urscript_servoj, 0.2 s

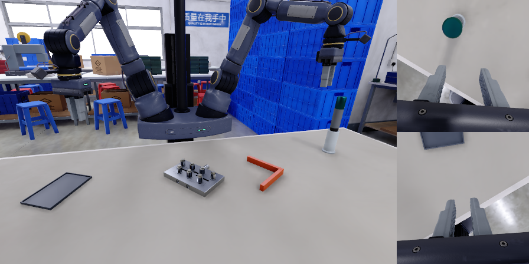R joints 2 3 -24 110 -20 60 13, 332 -399 174, 0 -1 -100, -50 -87 1, 20. L joints 7 12 -24 80 -13 77 1, 405 476 268, 4 2 -100, 51 -86 0, 46. Torso joints 449. Base. Camera 1046 -164 369, -91 22 -36, 23 97 0
servoj([0.0384, 0.0472, -0.4229, 1.9283, -0.3458, 1.0423, 0.2242]) # right
rq_move(210) # right
servoj([0.1248, 0.2042, -0.4139, 1.3915, -0.2274, 1.3505, 0.0256]) # left
rq_move(149) # left
set_torso([0.449])
set_base([0.000, 0.000, 0.0000])

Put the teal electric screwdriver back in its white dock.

servoj([0.0386, 0.0479, -0.4229, 1.9279, -0.3449, 1.0417, 0.2236]) # right
servoj([0.1138, 0.1875, -0.4112, 1.4179, -0.2383, 1.3477, 0.0412]) # left
set_base([0.000, 0.000, 0.0001])
